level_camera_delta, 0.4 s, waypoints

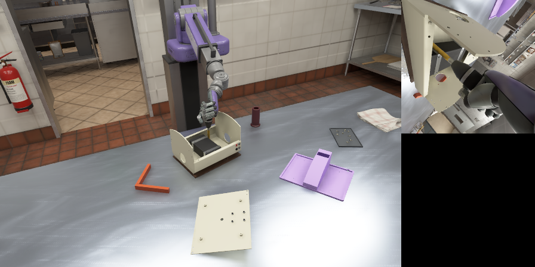R -55 538 976, -86 16 -48, 51 25 -82, 0, tips 37 65 102, 19 31 75, 6 29 74, -8 26 68, -20 28 64. Base. Camera 711, -3 53 84, 100 6 0

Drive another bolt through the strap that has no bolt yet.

R502500496499500500500t497508495i501500477m500500499r500502487l504501496 B499500500
